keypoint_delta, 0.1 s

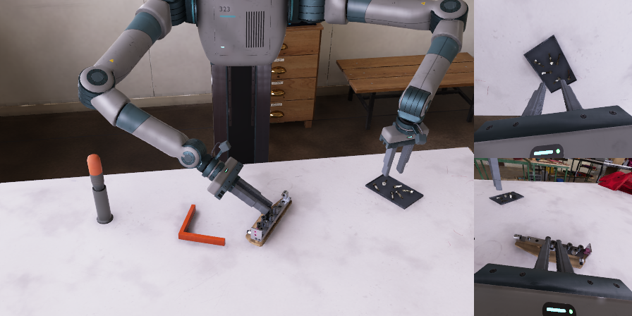R 75 979 1166, 81 50 -32, -37 0 -93, 15. L 475 971 1331, -4 99 13, -95 0 -30, 40. Base. Camera 1032, 0 57 82, 100 1 0

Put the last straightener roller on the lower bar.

R501508500498500496501500504 L500500500500500500500500500 B500500500
